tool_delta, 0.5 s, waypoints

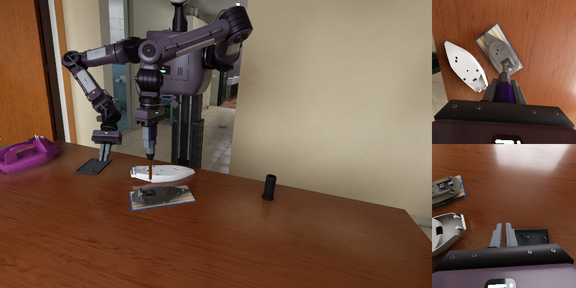R -435 423 934, 6 77 -63, -100 2 -8, 8. L -201 279 778, -1 100 0, -28 0 -96, 29. Base. Camera 493, 3 32 95, 100 -8 0

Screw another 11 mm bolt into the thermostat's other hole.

R468562484484450533500 L511505521500500500471 B500500500
